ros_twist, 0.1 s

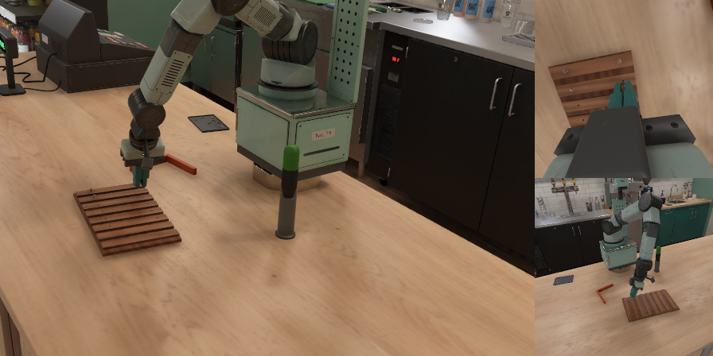R 415 -64 55, -5 -31 -95, -99 15 0, 6. Camera 1018 1282 736, -54 -73 -41, -82 57 6

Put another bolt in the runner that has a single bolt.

twist: {linear: {x: 0.010, y: 0.005, z: -0.044}, angular: {x: 0.00, y: 0.00, z: 0.00}}
gripper: {position: 0.000}
